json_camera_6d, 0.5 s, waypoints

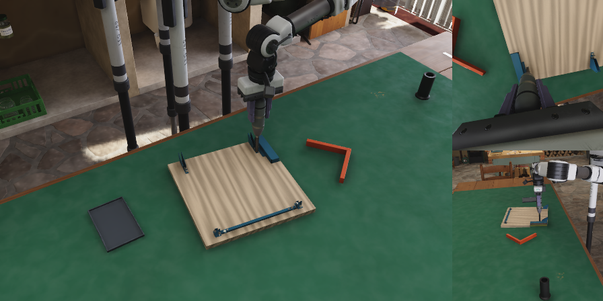R 89 -97 1220, 0 74 67, -92 26 -29, 35. Base. Camera 896, 0 -74 -67
{"arm": {"position": [0.089, -0.097, 1.220], "rotation": [0.391, 0.616, -0.684, -0.920, 0.264, -0.289], "gripper": 0.035}, "base": [0.000, 0.000, 0.000]}

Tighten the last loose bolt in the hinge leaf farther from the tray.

{"arm": {"position": [0.089, -0.094, 1.222], "rotation": [0.390, 0.615, -0.685, -0.921, 0.263, -0.288], "gripper": 0.000}, "base": [0.000, 0.000, 0.000]}
